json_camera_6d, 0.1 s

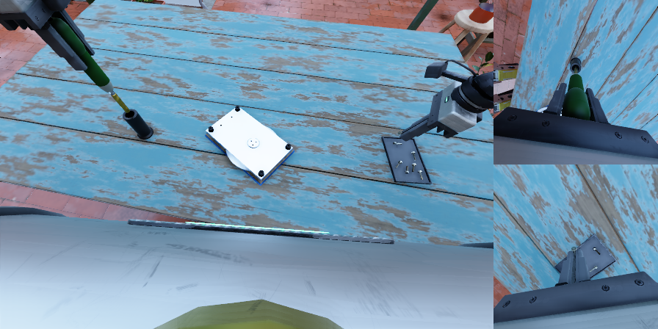R 411 -77 465, -16 39 91, 54 -73 41, 3. L -319 -209 350, 2 44 90, -4 -90 44, 34. Base. Head 4 64. Camera 1233, 0 -44 -90
{"right": {"position": [0.411, -0.077, 0.465], "rotation": [-0.825, -0.556, 0.099, 0.542, -0.732, 0.412], "gripper": 0.003}, "left": {"position": [-0.319, -0.209, 0.350], "rotation": [-0.999, 0.043, -0.004, -0.040, -0.897, 0.439], "gripper": 0.034}, "base": [0.000, 0.000, 0.000], "head": [0.070, 1.118]}

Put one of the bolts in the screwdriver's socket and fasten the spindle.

{"right": {"position": [0.362, -0.092, 0.448], "rotation": [-0.818, -0.573, -0.049, 0.494, -0.743, 0.452], "gripper": 0.000}, "left": {"position": [-0.317, -0.231, 0.303], "rotation": [-0.993, -0.079, 0.092, 0.112, -0.893, 0.436], "gripper": 0.000}, "base": [0.000, 0.000, 0.000], "head": [0.071, 1.118]}
